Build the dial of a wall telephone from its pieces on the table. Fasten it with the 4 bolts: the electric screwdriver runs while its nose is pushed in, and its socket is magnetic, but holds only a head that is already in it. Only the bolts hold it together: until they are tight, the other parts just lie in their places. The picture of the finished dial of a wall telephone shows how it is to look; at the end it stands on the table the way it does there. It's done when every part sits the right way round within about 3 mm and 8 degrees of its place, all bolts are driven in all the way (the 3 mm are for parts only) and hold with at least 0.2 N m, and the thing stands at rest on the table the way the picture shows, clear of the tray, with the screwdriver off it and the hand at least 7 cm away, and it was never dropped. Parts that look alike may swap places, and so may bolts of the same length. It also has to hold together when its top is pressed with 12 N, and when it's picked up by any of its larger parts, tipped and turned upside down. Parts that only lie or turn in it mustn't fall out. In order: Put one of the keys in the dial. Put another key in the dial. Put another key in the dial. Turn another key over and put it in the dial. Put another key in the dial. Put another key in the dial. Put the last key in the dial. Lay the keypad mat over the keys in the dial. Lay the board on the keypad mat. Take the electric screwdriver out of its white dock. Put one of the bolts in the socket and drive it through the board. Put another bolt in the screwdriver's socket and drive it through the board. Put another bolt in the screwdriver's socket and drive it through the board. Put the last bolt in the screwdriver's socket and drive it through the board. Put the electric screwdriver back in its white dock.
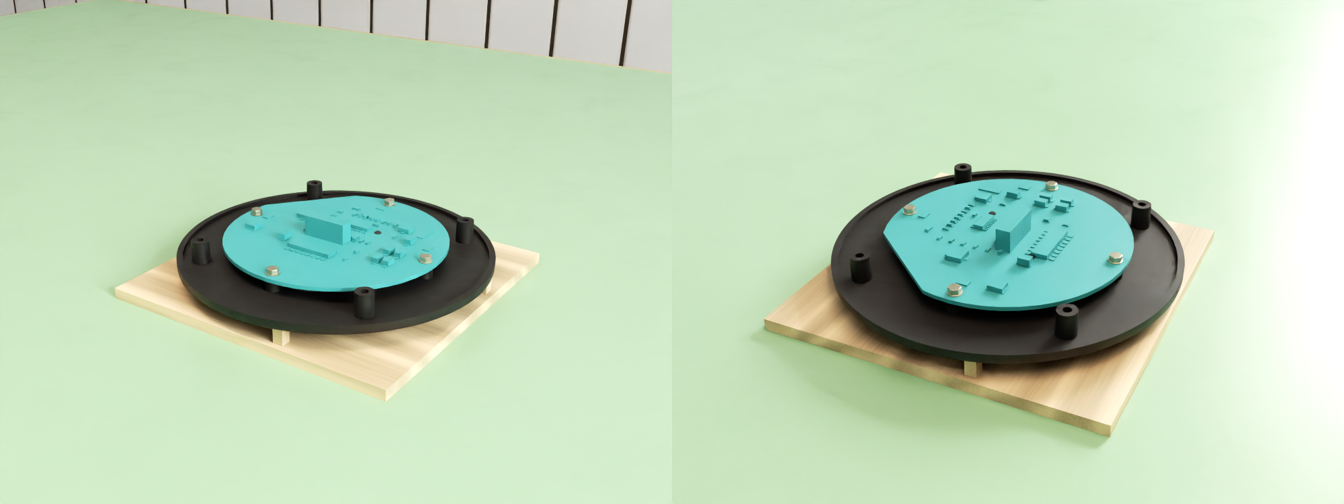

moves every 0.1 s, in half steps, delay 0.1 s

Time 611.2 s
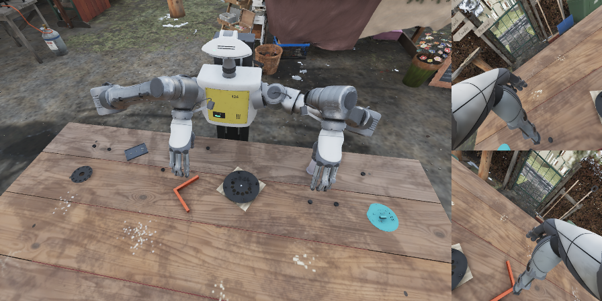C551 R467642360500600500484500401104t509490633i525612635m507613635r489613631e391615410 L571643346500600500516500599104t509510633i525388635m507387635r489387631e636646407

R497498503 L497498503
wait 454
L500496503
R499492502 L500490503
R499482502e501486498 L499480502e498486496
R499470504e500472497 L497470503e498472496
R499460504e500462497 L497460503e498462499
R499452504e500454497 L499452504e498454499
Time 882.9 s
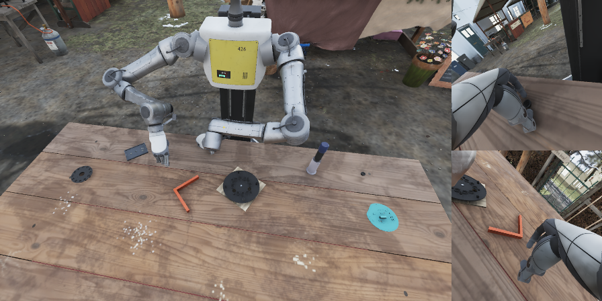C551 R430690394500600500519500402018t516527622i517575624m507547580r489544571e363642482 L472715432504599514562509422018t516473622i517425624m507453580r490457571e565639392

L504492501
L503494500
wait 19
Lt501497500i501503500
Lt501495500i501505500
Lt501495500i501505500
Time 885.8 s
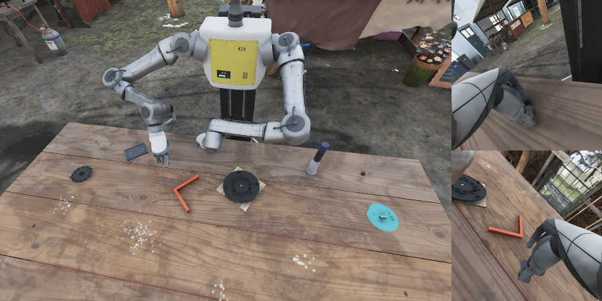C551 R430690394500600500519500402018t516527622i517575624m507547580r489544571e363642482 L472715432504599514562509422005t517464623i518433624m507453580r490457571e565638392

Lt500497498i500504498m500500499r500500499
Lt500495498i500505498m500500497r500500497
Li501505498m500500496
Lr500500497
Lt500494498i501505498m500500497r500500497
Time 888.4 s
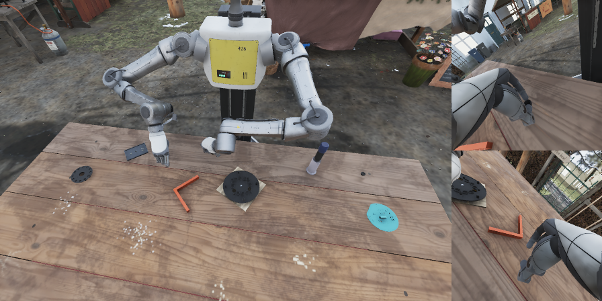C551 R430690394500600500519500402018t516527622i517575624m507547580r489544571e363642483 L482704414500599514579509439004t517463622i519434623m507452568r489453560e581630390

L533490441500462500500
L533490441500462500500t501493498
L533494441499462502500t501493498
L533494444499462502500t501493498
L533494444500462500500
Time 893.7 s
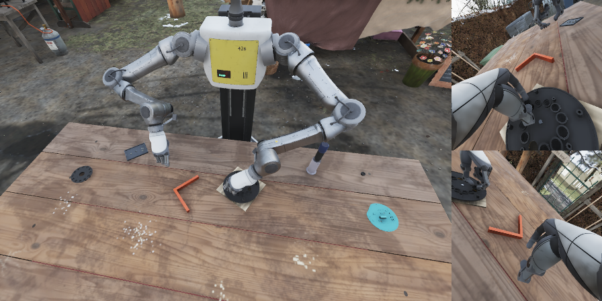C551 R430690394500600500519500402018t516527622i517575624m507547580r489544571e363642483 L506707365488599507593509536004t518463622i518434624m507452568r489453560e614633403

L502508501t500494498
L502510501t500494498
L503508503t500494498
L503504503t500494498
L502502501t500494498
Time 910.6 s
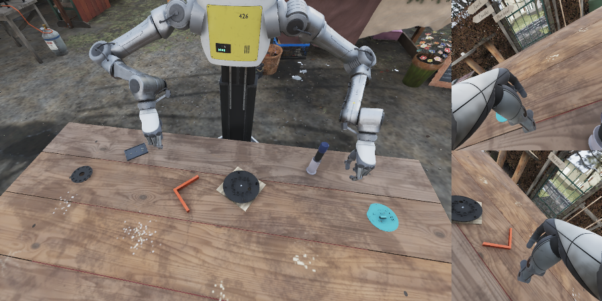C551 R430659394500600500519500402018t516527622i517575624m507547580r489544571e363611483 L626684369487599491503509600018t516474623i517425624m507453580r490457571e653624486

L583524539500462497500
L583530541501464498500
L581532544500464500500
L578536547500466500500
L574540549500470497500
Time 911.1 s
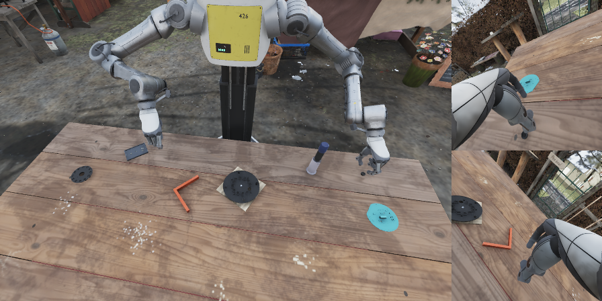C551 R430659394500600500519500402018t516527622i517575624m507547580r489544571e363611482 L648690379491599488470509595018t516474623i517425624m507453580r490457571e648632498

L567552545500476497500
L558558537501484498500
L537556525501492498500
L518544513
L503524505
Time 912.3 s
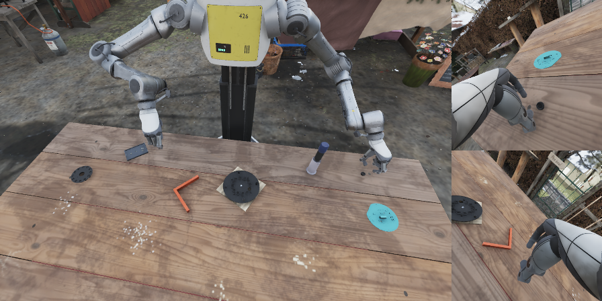C551 R430659394500600500519500402018t516527622i517575624m507547580r489544571e363611482 L668707391495599487450509586018t516474623i517425624m507453580r490457571e641640504

hold
hold
L500498503
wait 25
L497500500
L488506495
L481514491
L478522491
L480528493
L488526495
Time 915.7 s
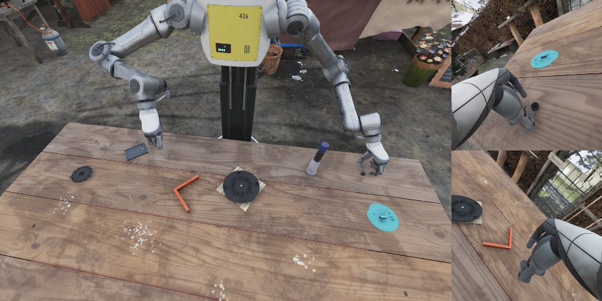C551 R430659394500600500519500402018t516527622i517575624m507547580r489544571e363611482 L665710389495599487450509586018t516474623i517425624m507453580r490457571e638643502

L494522500
L497514500
L499506502
hold
hold
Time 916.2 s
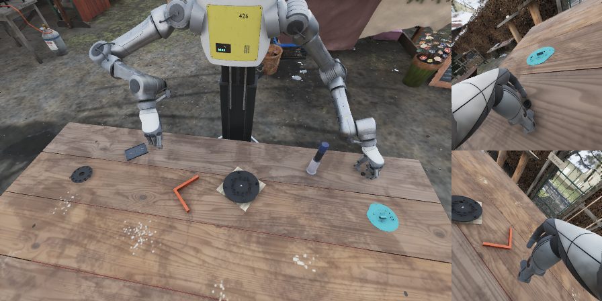C551 R430659394500600499519500402018t516527622i517575624m507547580r489544571e363611482 L663715388495599487450509586018t516473622i517425624m507453580r490457571e636646501

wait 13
Lt500500499
hold
hold
hold
Lt500500501
hold
hold
L499496502
L499494502
L500494500
hold
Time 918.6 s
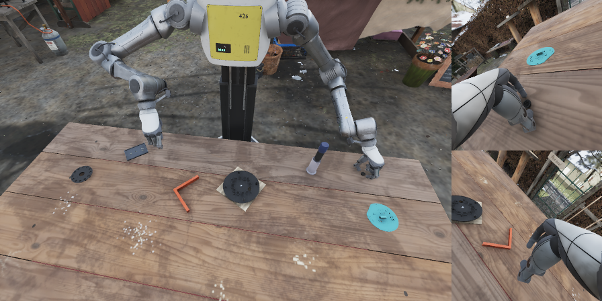C551 R430659394500600500519500402018t516527622i517575624m507547580r489544571e363611482 L663715388495599487450509586018t516473622i517425624m507453580r490457571e636646501

hold
hold
L500496503
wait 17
Lt500498500i500502500
Lt501495500i501505500
Lt501495500
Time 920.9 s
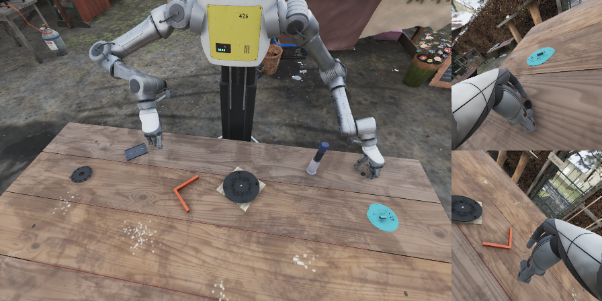C551 R430659394500600500519500402018t516527622i517575624m507547580r489544571e363611482 L663715388495599487450509586017t516472622i517426624m507453580r490457571e636646501

Lt501495500i501505500
Lt501495500i500505500
Lt501495500i500505500
Lt501495500i500505500
Lt501495500i501505500
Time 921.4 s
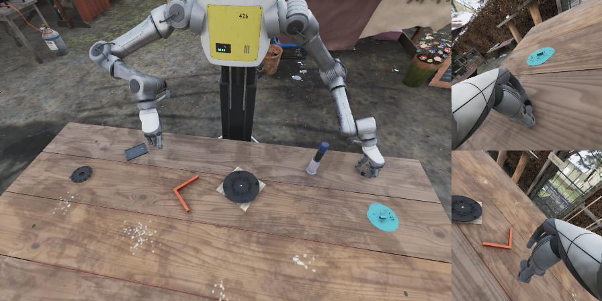C551 R430659394500600500519500402018t516527622i517575624m507547580r489544571e363611482 L663715388495599487450509586006t517465622i518433624m507453580r490457571e636646501

Lt500498499i500502499
Lt500495498i501505497m500500498r500500498
Lt500496498m500500496r500500497
Lt500494499i501506498r500500497
Lm500500497r500500497
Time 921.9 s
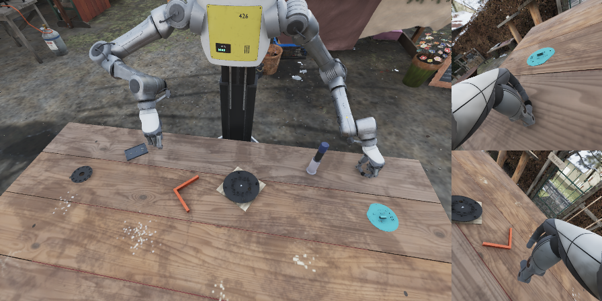C551 R430659394500600500519500402018t516527622i517575624m507547580r489544571e363611482 L663714388495599487450509586004t517464622i519435624m507453577r490457569e636646501

Lm500500497r500500497
Lm500500497
Lt500495498m500500497r500499498
Lm500499498
Lr500499498
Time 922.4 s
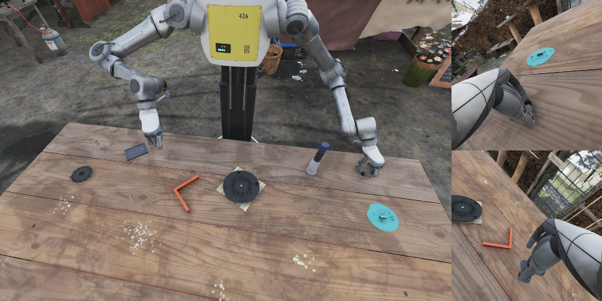C551 R430659394500600500519500402018t516527622i517575624m507547580r489544571e363611482 L663714388495599487450509586003t517463623i518435624m507453573r490456565e636646501

hold
hold
hold
Lt500495498
Lt500495498
hold
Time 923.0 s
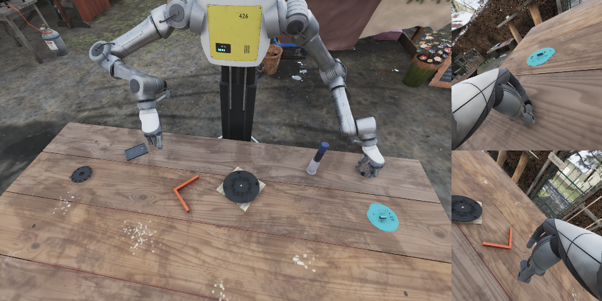C551 R430659394500600500519500402018t516527622i517575624m507547580r489544571e363611482 L663714388495599487450509586003t517463622i518435624m507452572r490455564e636646501

Lt500495499
Lt500496499
R485504502t500496500i500504499 L499496502
R465510504t499494500i499506499 L499488502
R439520505500502500500 L497472500
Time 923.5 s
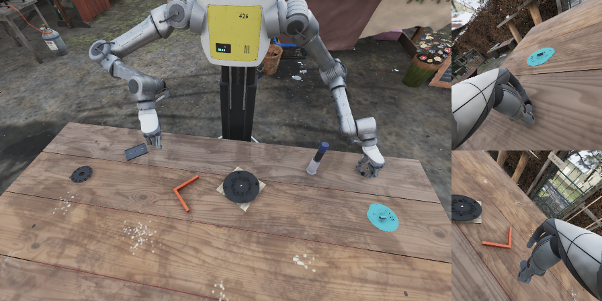C551 R428660394500600500519500402021t515525622i517577624m507547580r489544571e362610483 L663714388495599487450509586003t517463622i518435624m507452572r490455564e636646501

R418526505 L491456498
R404530506498506499500 L475444489
R398530507498508499500 L460436478
R398528507500512500500 L447436469500506500500
R398530507500516500500 L437444466500514500500t500495498i501506497r500499500
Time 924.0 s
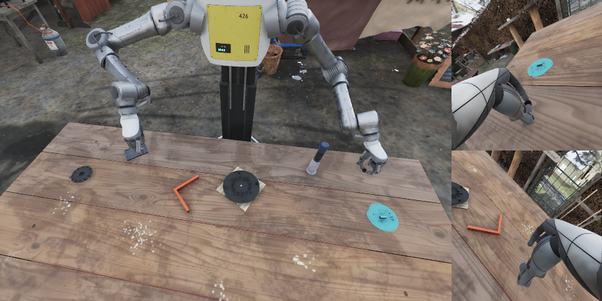C551 R408666395500600499516499401027t515521622i517581623m507547580r489544571e358603495 L658703386495599487450509586003t517463622i518435624m507452572r490455564e638643501

R401530506499518502500 L427456465500520500500t500494498i501508496m500500498r499499499
R404528506499520502500 L421464465499526502500t500493498r499499498
R402526502499520502500 L420470464500532503500t500493498m500500497
R399526499499522502500 L417474464502536501500t500493498m500499498r500499498
R401528501499524502500e499500504 L416474466500536500500t500493498m500499498
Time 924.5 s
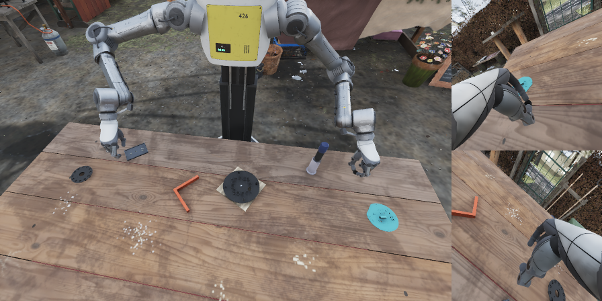C551 R379675396500600499498499400027t515521622i517581623m507547580r489544571e357599503 L637691375492599488471509595003t517463622i518435624m507452569r489454562e642640495

R401530504500524500500 L417476467499538502500t500493498e525470453
R403528505500524500500 L419480471500540503500t500493498r500500499
R403528505500526503500 L423482475500540503500t500493498
R405532505500526503500 L426486478500540503500t500493498
R404532506499526502500 L428490479499540502500t500493498
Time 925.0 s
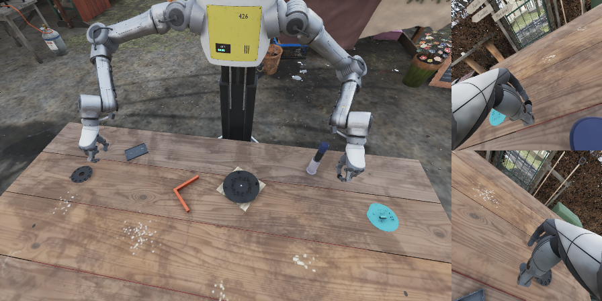C551 R353683396500600500475500403027t515521622i517581623m507547580r489544571e357600503 L615686367489599492505509600003t517463622i518435624m507451568r489454560e648633482

R400530505499528502500 L429492480499540502500t500493498
R401530504499528502500 L429492483500540503500t500493498
R402530502500526503500 L428494485500540503500t500493498
R404534503500526503500 L427496489500540503500t500493498
R407534503500526503500 L429498490500540503500t500493498
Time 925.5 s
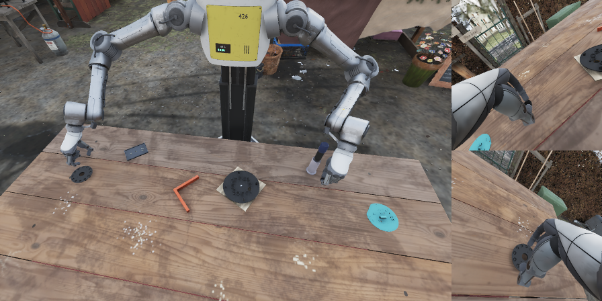C551 R326692397501600500453500412027t515521622i517581623m507547580r489544571e359607499 L596685362486599497540509591003t517463622i518435624m507451568r489454560e650626468

R411536504500524503500 L429496490499538502500t500493498
R429532505500516503500 L430498492499538502500t500493498
R453528502500508503500 L432500493502540501500t500493497
R477516501499504502500 L434500493502540501500t500493497
R494504500 L433500494500540503500t500493497
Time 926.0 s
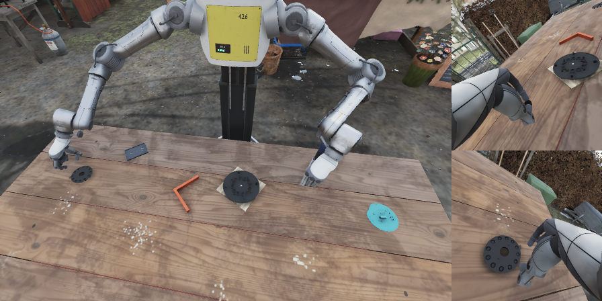C551 R308700398500600500441500420027t515521622i517581623m507547580r489544571e363614489 L578685361486599501567508574003t517462623i518435624m507451568r489454560e647622452

L433502497499540502500t500494498
L435504499499538502500t500493498
L433506500502538501500t500494498
L431508503502540501500t500494498
L431510506500540500500t500494498
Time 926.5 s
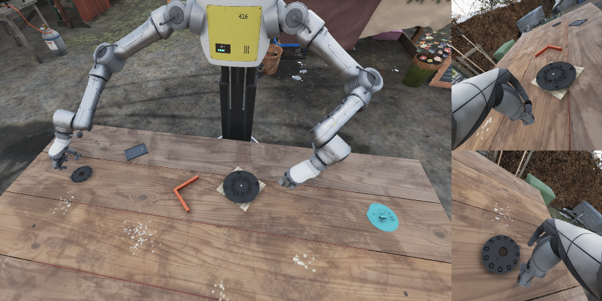C551 R307701398500600499440499420027t515521622i517581623m507547580r489544571e363615488 L559687360487599507590509543003t518462622i518435624m507451568r489454560e639623438

L433512510500538500500t500494498
L433514513500538500500t500494498
L431518514500538500500t500494498
L429524517500538500500t500494498
L428530519500538500500t500494498
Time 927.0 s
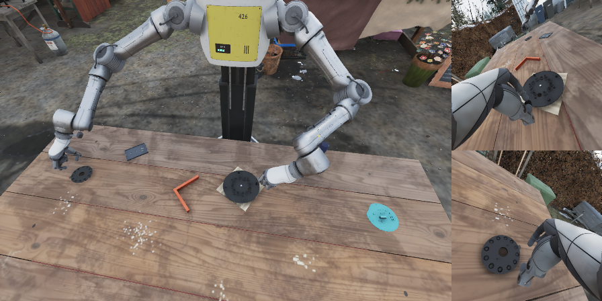C551 R307701398500600499440499420027t515521622i517581623m507547580r489544571e363615488 L542691362490599511599508512003t518462622i518435624m507451568r489454560e625627425

L431544521500534500500t500494498
L436554524500526500500t500494498
L456556520500516500500t500494498
L478550513t500494498
L495530506t500494498
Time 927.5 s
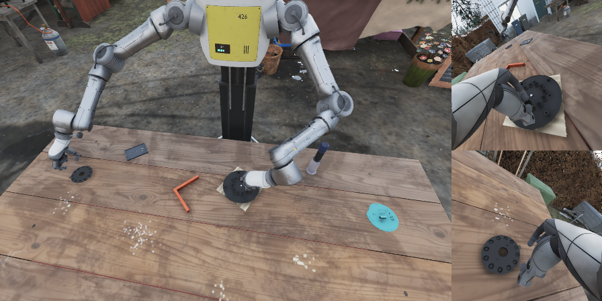C551 R307701398500600499440499420027t515521622i517581623m507547580r489544571e363615489 L525705368494599514598508484003t518462622i518435624m507451568r489454560e608634418

L503510503t500494498
Lt500494498
Lt500494498
Lt500494498
Lt500494498
Lt500494498
Lt500494498
Lt500494498
Lt500494498
Lt500494498
Lt500494498
Lt500494498
Lt500494498
Lt500494498
Lt500494498
Lt500494498
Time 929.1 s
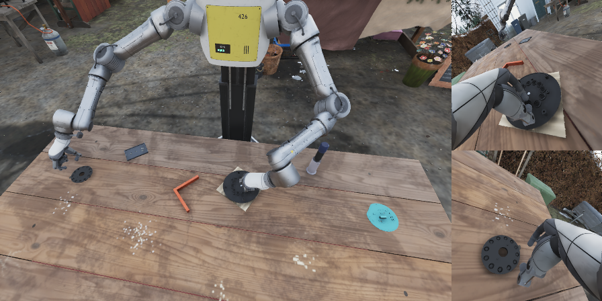C551 R307701398500600499440499420027t515521622i517581623m507547580r489544571e363615489 L524707368494599513598508485003t518462622i518435624m507451568r489454560e606636418

Lt500494498
Lt500494498
Lt500494498
Lt500494498
Lt500494498
Lt500494498
Lt500494498
Lt500494498
Lt500494498
Lt500494498
Lt500494498
Lt500494498
Lt500494498
Lt500494498
Lt500494498
Lt500494498
Lt500494498
Lt500494498
Lt500494498
Lt500494498
L502502501t500494498
L501506498499500502500t499494498
L500508497t499494498
L501508498t499494498
L503506500t499494498
Lt499494498
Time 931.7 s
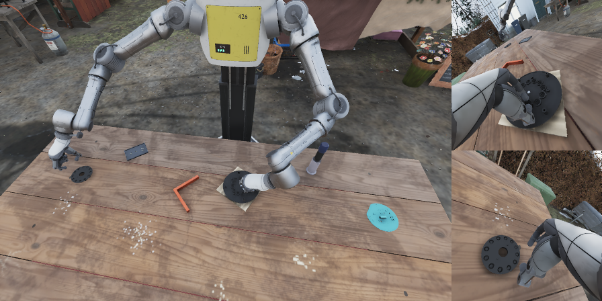C551 R307701398500600499440499420027t515521622i517581623m507547580r489544571e363615489 L524709367493599513598509485003t518462622i518435624m507451568r489454560e605637418

L503500503t499494498
Lt499494498
Lt499494498
L499500502t499494498
Lt499494498
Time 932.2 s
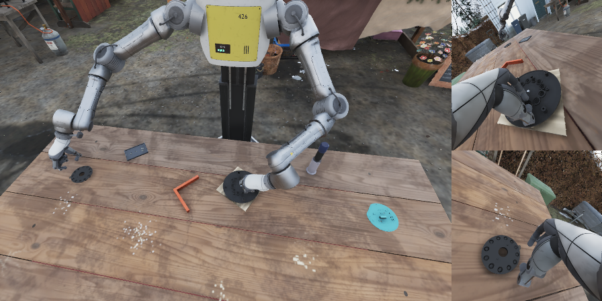C551 R307701398500600499440499420027t515521622i517581623m507547580r489544571e363615489 L524710367493599513598509485003t518462622i518435624m507451568r489454560e605637418

L500498500t499494498
L501498498t499495498i501506497m500500501r500500501
L503500500t499495498m500501502r500501502
L504500501t499495499m500501503r500501503
Lt499495499
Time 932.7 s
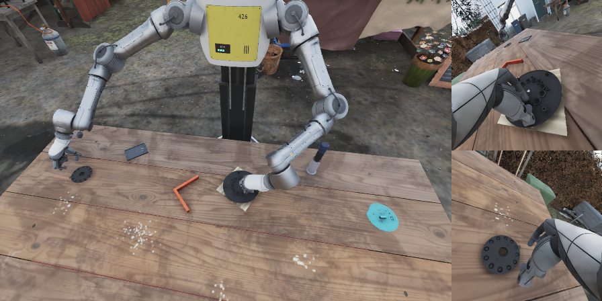C551 R307701398500600499440499420027t515521622i517581623m507547580r489544571e363615488 L524710367493599513598509485003t517463622i519436624m507452569r489454561e604637418

L503500503t499495499
L502500504t499495499
L502502504t499495499m500500501
L502502501t499495498
L503502500t499495498
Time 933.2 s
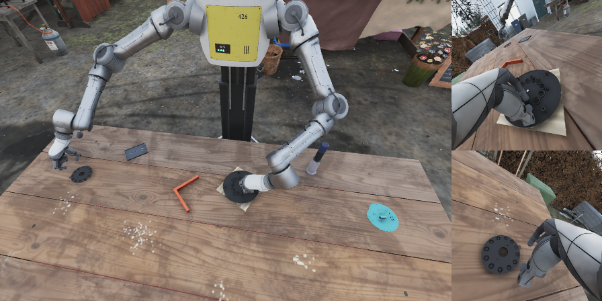C551 R307701398500600499440499420027t515521622i517581623m507547580r489544571e363615488 L524710367493599513598509485003t517463623i519436624m507452571r489455563e605637418

Lt499495498
Lt500497499i501503499
Lt500499500i500501500
Lt500501500i500499500
L502500501
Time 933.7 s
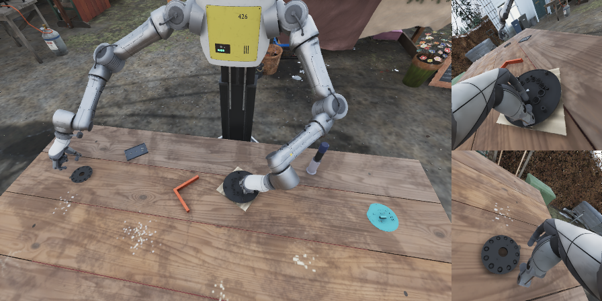C551 R307701398500600499440499420027t515521622i517581623m507547580r489544571e363615489 L524711367493599513598509485002t518462623i519435624m507452572r489455563e604638418

Lt500502500i500499499
Lt500502500i500498500
Lt499505500i499496500m500500502r500501502
Lm500501505r500501505
Lm500501506r500501505
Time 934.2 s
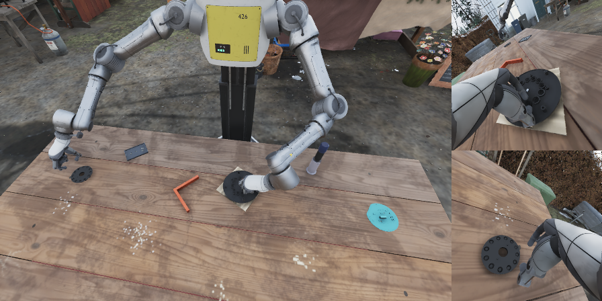C551 R307701398500600499440499420027t515521622i517581623m507547580r489544571e363615488 L524711367493599513598509485008t517466623i518432624m507452573r489455564e604638418

Lt500501500m500500505r500501505
Lm499500503
Lm499500502r500500502
hold
hold
hold
Lr500500501
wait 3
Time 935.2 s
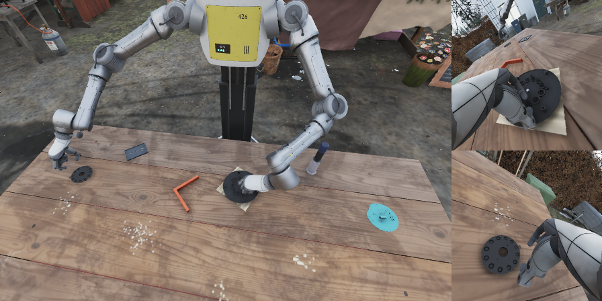C551 R307701398500600499440499420027t515521622i517581623m507547580r489544571e363615489 L524711367493599513598509485010t517468623i518430624m506453579r489456571e604638418

L503494503
L503482503
L501472498t500502500i500498500
L499468492t499505500i499495500
L498472485
L497478479m500500501
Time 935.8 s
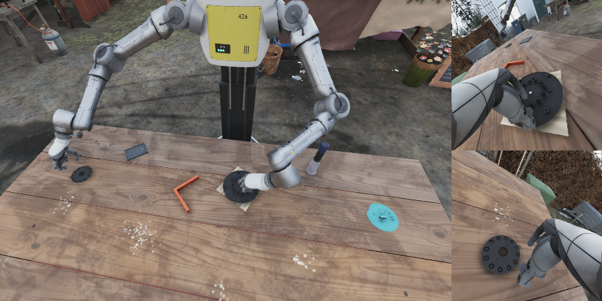C551 R307701398500600499440499420027t515521622i517581623m507547580r489544571e363615489 L524706366493599513598509485013t516470623i518428624m506453580r489456571e606636418

L497484482i500499500
hold
L501496498
hold
hold
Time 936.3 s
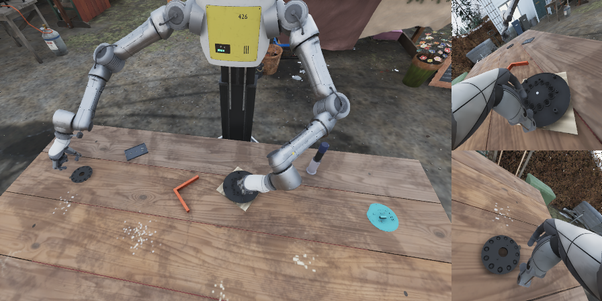C551 R307701398500600499440499420027t515521622i517581623m507547580r489544571e363615489 L523703363493599513598509485018t516473623i517425624m506453580r489456571e604634415

hold
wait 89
R502494501 L503494503
R502484501 L503478503
R502470501 L502456501
R502452504 L502432501
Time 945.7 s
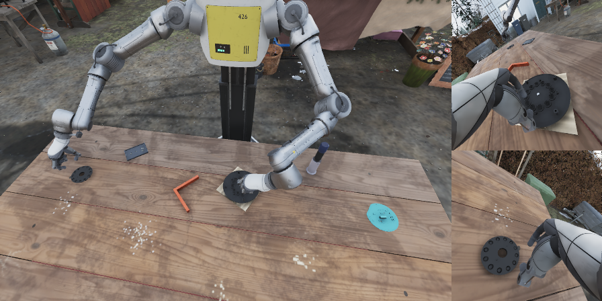C551 R307699397500600499440499420027t515521622i517581623m507547580r489544571e363614489 L523700363493599513598509485018t516473623i517425624m506453580r489456571e605634415

R502444504 L503422503
R502450504 L503432503
R503466503 L504450501e509474487
R502482501 L502474501
L502490501
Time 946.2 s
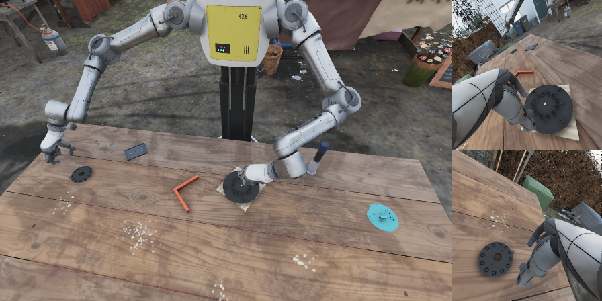C551 R307689398500600499440499420027t515521622i517581623m507547580r489544571e360607493 L524685363493599512598509485018t516473623i517425624m506453580r489456571e610627413

hold
R503496503
hold
hold
hold
hold
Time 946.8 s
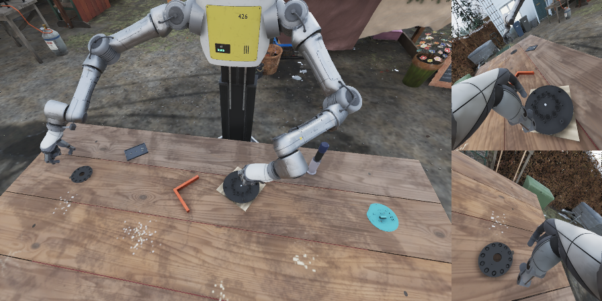C551 R307689398500600499440499420027t515521622i517581623m507547580r489544571e359607493 L524684363493599513598509485018t516473623i517425624m506453580r489456571e610626413

R502500501 L503502503
R502512501 L503514503e495516496
R503530503 L502532501e495534496
R504544501e500546494 L502546501e495550496
R503548500e499550492 L502550501e494554498
R502546501e500550494 L502548501e495552496
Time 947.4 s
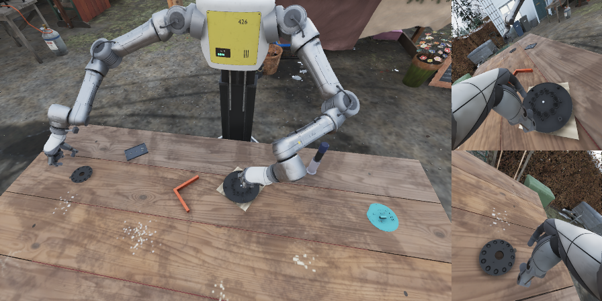C551 R307695398500600499440499420027t515521622i517581623m507547580r489544571e360613492 L524691363493599513598509485018t516473623i517425624m506453580r489456571e610632413

R503538503e500544494 L502538501e497542495
R503520503 L503522503
hold
hold
hold
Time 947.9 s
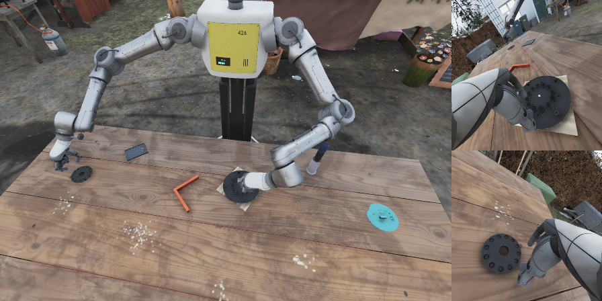C551 R307703398500600499440499420027t515521622i517581623m507547580r489544571e359621492 L524699363493599513598509485018t516473623i517425624m506453580r489456571e610641413

hold
hold
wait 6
R504496501
R510490498500506500500
R514486496500512500500
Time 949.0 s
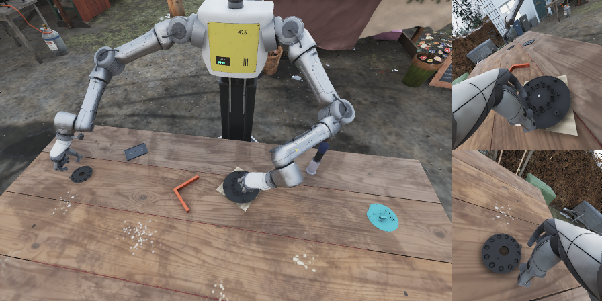C551 R307703398500600499440499420027t515521622i517581623m507547580r489544571e359621492 L524699363493599513598509485018t516473623i517425624m506453580r489456571e610641413

R517490496498522499500
R518494495497530497500
R518498495497536497500
R517498493497538497500
R515500495497538497500
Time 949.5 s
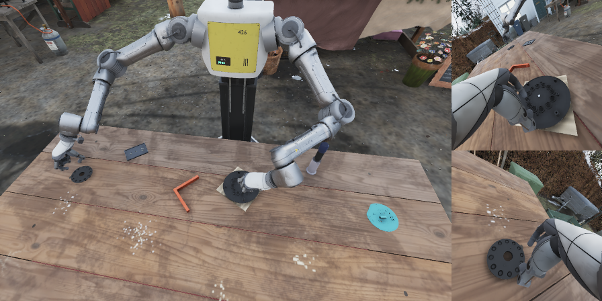C551 R311702396502600497424500435027t515521622i517581623m507547580r489544571e360624493 L524699363493599513598509485018t516473623i517425624m506453580r489456571e610641413

R517500493496536499500
R517500493496536499500
R515500495497536500500
R515502495497538500500
R515502495496538499500
